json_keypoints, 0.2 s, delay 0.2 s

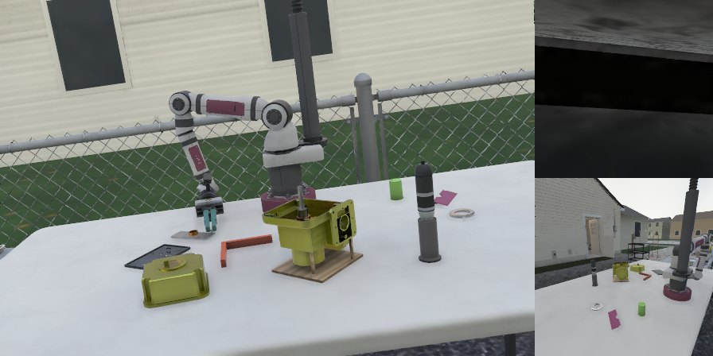R 172 -230 785, 97 8 -23, -9 100 -1, 6. Camera 1689 -28 1258, -97 -2 -23, 2 99 -14
{"arm": {"points": [55.2, -239.6, 812.2, 172.8, -242.7, 785.2, 170.6, -216.7, 784.9]}}

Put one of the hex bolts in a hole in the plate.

{"arm": {"points": [55.3, -239.6, 811.3, 173.5, -250.1, 784.2, 169.9, -209.2, 783.9]}}
